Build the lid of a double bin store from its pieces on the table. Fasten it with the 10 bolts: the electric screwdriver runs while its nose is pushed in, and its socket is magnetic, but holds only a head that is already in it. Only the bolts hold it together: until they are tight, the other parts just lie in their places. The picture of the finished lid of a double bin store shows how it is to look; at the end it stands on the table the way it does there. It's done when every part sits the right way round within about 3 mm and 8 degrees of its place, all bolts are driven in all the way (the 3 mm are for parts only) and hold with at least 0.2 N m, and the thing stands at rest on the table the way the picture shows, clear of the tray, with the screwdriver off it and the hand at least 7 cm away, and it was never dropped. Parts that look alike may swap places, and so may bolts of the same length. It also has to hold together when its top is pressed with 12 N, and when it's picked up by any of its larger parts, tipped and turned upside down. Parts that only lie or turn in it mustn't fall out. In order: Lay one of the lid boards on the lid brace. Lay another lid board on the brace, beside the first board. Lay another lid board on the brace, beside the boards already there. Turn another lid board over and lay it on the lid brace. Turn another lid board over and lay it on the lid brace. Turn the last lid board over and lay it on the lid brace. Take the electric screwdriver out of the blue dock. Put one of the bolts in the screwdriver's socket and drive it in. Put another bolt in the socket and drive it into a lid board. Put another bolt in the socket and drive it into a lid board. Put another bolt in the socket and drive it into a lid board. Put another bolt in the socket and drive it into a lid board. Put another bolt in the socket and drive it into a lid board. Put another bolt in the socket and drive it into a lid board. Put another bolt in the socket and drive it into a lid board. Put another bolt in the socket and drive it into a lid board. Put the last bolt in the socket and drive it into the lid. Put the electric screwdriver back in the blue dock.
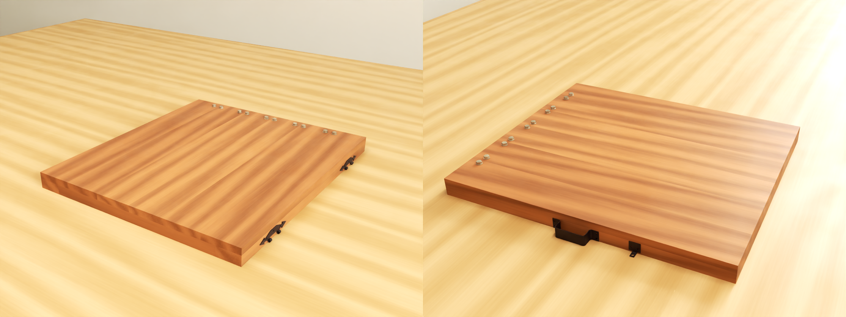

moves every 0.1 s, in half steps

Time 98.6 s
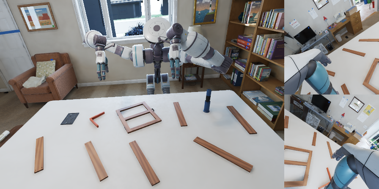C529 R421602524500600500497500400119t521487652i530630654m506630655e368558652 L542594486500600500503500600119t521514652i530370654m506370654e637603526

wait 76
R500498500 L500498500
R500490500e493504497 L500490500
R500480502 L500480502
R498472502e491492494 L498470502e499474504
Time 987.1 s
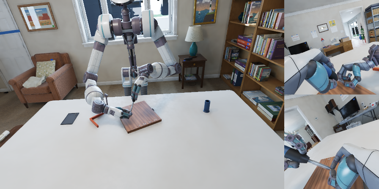C529 R464672490580544542547500412000t523546633i527568635m509555582e364637593 L474644501466588466506539592021t522464653i533420655m509424654e568644626

Ri500503500m500499504
Rm500500507
Rt501500500i500501500m500500508
R500502500m500500506
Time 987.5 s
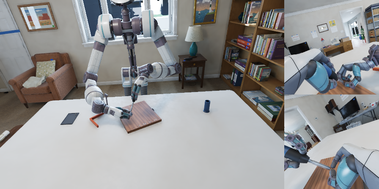C529 R464672490580544542547500412000t524545633i527571635m509554589e364637593 L474644501466588465506539592021t522464653i533420655m509424654e568644626

R497506497
R495510495m500500502
R492510491
R488508490
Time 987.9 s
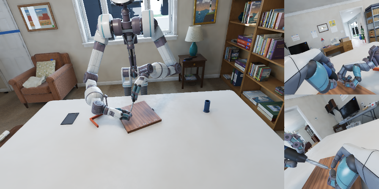C529 R463674489580543542547500412000t524545633i527571635m509554592e365637593 L474644501466588465506539592021t522464653i533420655m509424654e568644626

R481502490
R479498490
R486498493
hold
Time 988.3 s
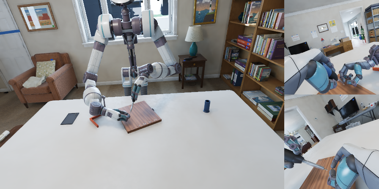C529 R459674487580544542547500412000t524545633i527571635m509554592e364636592 L474644501466588465506539592021t522464653i533420655m509424654e568644626

R500500500
hold
hold
hold
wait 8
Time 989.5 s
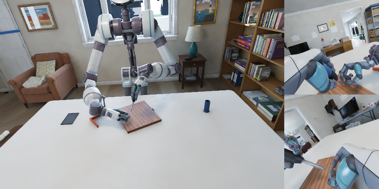C529 R459674487580544542547500412000t524545633i527571635m509554592e364636592 L474644501466588465506539592021t522464653i533420655m509424654e568644626

hold
Lt505467488
hold
hold
hold
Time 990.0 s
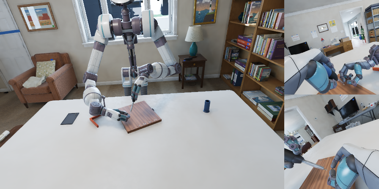C529 R459674487580544542547500412000t524545633i527571635m509554592e364636592 L474644501466588465506539592021t521464653i533420655m509424654e568644626

hold
hold
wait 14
Rt500498500i500502500 L500498500
R497500497500500502500 L503494495
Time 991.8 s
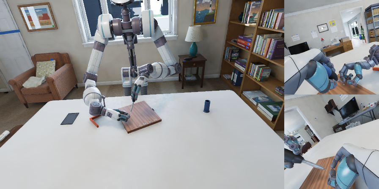C529 R459674487580544542547500412000t524545633i527572635m509554592e364636592 L474644501466588465506539592021t521464653i533420655m509424654e568644626

R494500493498500502500 L504490491502500498500
R491500486497500507500 L508486478507502492500
R492500479494500511500 L508484461512502489500
R491500469491500516500 L510482439515504485500
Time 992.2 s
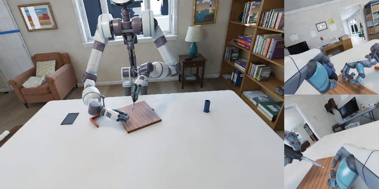C529 R457674484577549541547500412000t524543633i527573635m509554592e363634589 L476642496470591470509534594021t521464653i533420655m509424654e569642617

R495506466490500521500e489478468 L509484425519504482500
R500506463487500523500 L507490415522504477500
R506508462485500526500 L500498414526506476500
R509512465487500525500 L497508417524506477500
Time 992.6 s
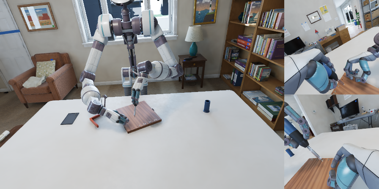C529 R457677476568564536547500412000t524543633i527573635m509554592e362630582 L477641480485598486517516597021t521464653i533420655m509424654e565636590

R510514469488500523500 L496514425520504479500
R510516478490500519500 L500520441517504482500
R509514484491500514500 L497520458512504487500
R506512491 L499516474507502492500
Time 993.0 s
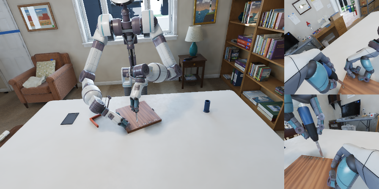C529 R459681470558575531547500412000t524543633i527573635m509554592e364628577 L478646467498600500521501598021t521463653i533420655m509424654e558630572

R503506495497500505500 L499510488
R500502500 L501504496
R500500500
hold
